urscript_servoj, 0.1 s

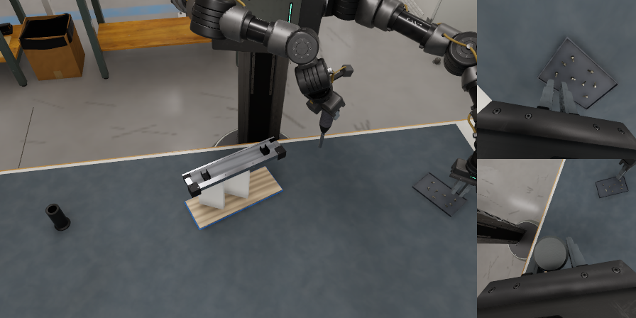R joints 111 -17 -102 67 -54 46 55, 433 210 295, -35 36 -86, 71 71 1, 37. L joints 88 59 -123 52 -61 19 -112, 485 670 33, 0 0 -100, -35 -94 0, 13. Torso joints 710. Base. Camera 1267 30 1099, -62 -6 -78, -10 99 1
servoj([1.9366, -0.2943, -1.7837, 1.1630, -0.9376, 0.8097, 0.9585]) # right
rq_move(169) # right
servoj([1.5385, 1.0350, -2.1443, 0.9156, -1.0647, 0.3398, -1.9597]) # left
rq_move(225) # left
set_torso([0.710])
set_base([0.000, 0.000, 0.0000])

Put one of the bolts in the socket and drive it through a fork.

servoj([1.9382, -0.2926, -1.7820, 1.1648, -0.9381, 0.8104, 0.9592]) # right
rq_move(192) # right
servoj([1.5396, 1.0348, -2.1439, 0.9172, -1.0661, 0.3393, -1.9586]) # left
rq_move(232) # left
set_base([0.000, 0.000, -0.0002])
